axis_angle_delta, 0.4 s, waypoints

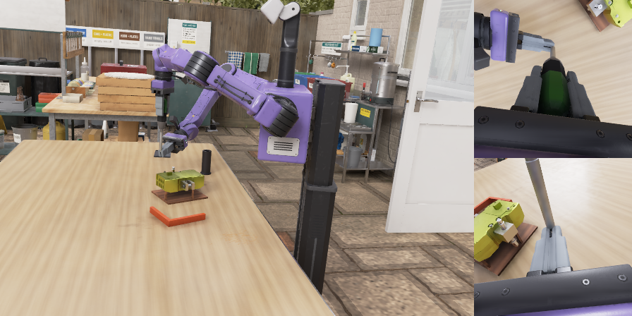R 508 -38 871, 33 90 -29, 94 -34 0, 1. L 510 -26 1036, 1 0 -100, 26 97 0, 32. Base. Camera 132 1656 1320, 4 -97 -25, -100 -6 7

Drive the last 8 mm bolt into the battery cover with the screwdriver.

right position: 0.0 0.0 0.0; gripper: 1.4
left position: -0.1 0.0 0.1; rotation: 0.43 0.81 -0.40 0.3; gripper: 2.6
base: 0.0 0.0 0.0
